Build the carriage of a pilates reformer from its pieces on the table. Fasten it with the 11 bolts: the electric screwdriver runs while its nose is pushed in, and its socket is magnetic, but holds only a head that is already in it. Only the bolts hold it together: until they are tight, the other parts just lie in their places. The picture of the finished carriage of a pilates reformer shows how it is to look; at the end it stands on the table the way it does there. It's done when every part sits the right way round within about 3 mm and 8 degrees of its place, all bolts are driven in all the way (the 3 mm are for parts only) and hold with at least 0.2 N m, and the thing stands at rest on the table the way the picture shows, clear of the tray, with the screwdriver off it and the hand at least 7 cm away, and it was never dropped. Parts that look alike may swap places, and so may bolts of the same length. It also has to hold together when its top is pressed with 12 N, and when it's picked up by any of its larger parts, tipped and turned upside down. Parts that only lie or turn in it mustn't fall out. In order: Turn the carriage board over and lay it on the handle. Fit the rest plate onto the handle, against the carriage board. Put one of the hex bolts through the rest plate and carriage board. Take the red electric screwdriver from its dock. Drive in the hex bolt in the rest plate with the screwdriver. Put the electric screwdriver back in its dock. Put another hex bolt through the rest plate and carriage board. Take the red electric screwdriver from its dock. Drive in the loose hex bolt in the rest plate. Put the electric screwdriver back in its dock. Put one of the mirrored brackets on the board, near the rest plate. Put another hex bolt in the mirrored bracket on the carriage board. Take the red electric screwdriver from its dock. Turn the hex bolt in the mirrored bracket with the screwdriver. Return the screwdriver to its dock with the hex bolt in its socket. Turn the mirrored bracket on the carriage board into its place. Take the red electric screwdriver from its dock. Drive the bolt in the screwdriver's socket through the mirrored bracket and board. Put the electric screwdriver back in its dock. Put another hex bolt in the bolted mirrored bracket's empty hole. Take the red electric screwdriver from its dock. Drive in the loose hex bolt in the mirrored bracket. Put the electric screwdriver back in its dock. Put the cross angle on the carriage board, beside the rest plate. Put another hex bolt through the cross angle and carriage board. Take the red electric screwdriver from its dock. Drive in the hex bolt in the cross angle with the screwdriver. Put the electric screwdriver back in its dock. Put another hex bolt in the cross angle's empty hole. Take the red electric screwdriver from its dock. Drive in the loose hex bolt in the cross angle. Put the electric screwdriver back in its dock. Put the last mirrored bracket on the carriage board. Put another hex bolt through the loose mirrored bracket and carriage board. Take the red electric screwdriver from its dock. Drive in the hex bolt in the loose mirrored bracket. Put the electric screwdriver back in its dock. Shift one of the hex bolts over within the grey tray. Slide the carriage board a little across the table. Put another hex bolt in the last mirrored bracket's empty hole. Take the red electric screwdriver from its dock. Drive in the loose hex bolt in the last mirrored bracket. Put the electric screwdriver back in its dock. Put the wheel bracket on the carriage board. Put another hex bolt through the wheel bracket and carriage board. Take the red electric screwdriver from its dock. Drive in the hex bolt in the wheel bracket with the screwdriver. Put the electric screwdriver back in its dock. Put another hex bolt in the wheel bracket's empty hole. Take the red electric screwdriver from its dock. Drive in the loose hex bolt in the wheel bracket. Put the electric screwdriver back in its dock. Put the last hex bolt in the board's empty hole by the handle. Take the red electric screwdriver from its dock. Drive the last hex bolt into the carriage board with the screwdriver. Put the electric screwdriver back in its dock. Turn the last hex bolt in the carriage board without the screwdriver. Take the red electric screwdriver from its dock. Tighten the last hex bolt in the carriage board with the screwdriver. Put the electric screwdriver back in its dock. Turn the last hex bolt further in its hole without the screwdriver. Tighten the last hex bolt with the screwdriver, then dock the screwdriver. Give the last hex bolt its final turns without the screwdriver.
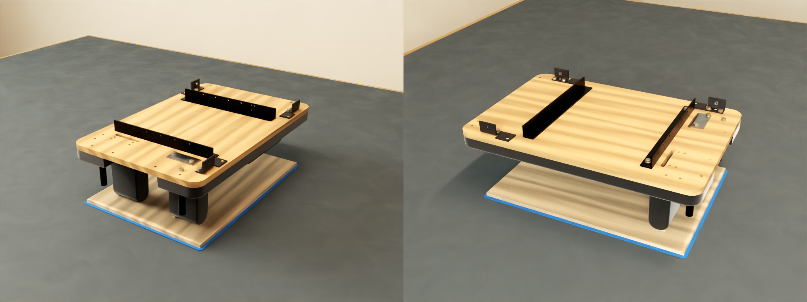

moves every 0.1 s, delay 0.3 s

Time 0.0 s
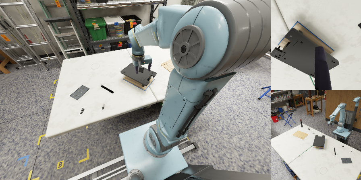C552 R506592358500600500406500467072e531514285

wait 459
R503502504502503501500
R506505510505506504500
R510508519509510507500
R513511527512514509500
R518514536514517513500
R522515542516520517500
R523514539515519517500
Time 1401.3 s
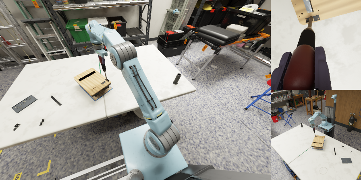C552 R438599397493599487429504570034e489552338

R497500500502488499500
R497501500502488499500
R497501500502488500500
R497501500502488500500
R497502500502489500500
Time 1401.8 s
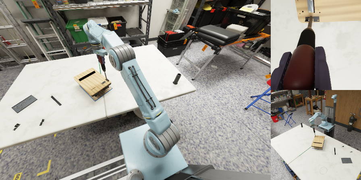C552 R436599397496599485415505553034e487555340

R497501499502488500500
R497501500502488500500
R497501500502488500500
R498501499502488500500
R497501500501488500500
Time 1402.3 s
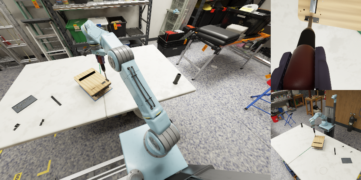C552 R435599396499599485406504533034e486556340

R497501500501489500500
R497501499501489500500
R497500499502488501500
R497500499502488501500
R497501499502488500500
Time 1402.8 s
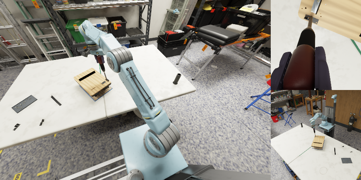C552 R434599395503599485401505512034e484558340

R497501499502488500500
R497501499501488501500
R498501499501488501500
R497501499501488501500
R497501498502488500500
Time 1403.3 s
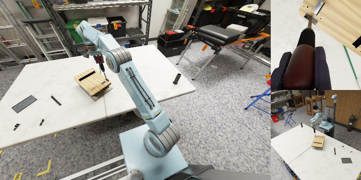C552 R433599394506599487401505490034e483558340

R498501498502488500500
R499500499501488501500
R498501499501489501500
R498501498501488501500
R498500498502488501500
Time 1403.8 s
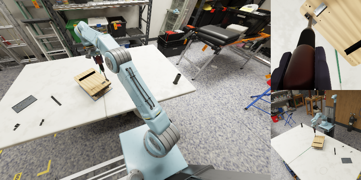C552 R433599392509599488405505469034e483557339

R498500498501488501500
R498500498501488501500
R498500498501488501500
R498501498501488501500
R498501498501488501500
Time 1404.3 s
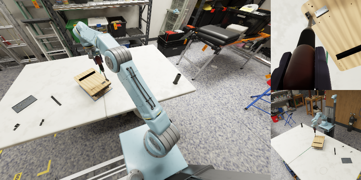C552 R433599391511599490414504449034e483555337

R499501498501488501500
R499500498501488501500
R498500497502488501500
R498500497502488501500
R498501497501488501500
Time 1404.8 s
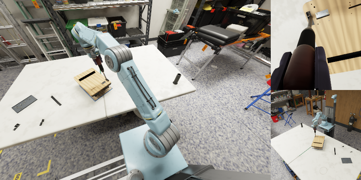C552 R433599389512599492427504432034e484553336

R499501498501488501500e507494500
R499500498501488501500
R499500498501488502500
R499500498501488501500
R499500498501487501500
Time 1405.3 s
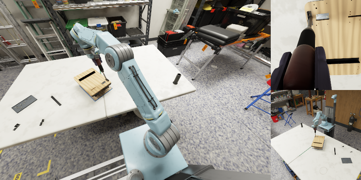C552 R433599388514599495443504418034e486551335

R499500498501488501500
R499500497501488501500
R499500497502488501500
R500500497502488501500
R500501497501488501500
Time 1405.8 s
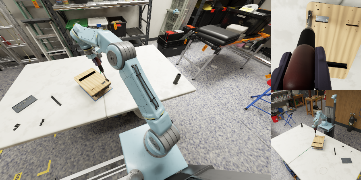C552 R434599387514599498462503407034e488549334

R500501497501487501500
R500501496501487501500
R500500497502488501500
R499500497501488501500
R499500498501490501500
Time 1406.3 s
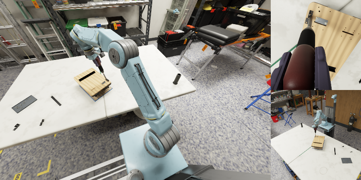C552 R435599386514599501483503401034e490546333

hold
R498500498502498501500
hold
hold
hold
